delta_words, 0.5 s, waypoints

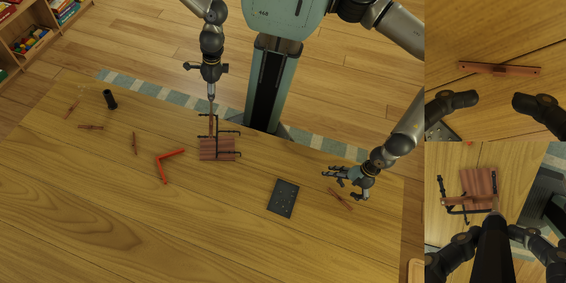R -3 824 740, -1 100 0, 1 0 100, 21, tips 0 -21 144, 23 77 145, 0 18 145, -23 78 145. L 526 1077 454, -15 98 -9, 63 3 -78, 31, tips 0 25 129, 23 -103 129, 0 -24 131, -23 -102 129. Base. Camera 1143, 0 85 53, 100 0 0

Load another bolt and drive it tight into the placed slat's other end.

R right 1 up 1 tipaway 0 close 15t500520492i500501500m500470485r500500500 L right 0 open 1t500500500i500500500m500500500r500500500 B500500500
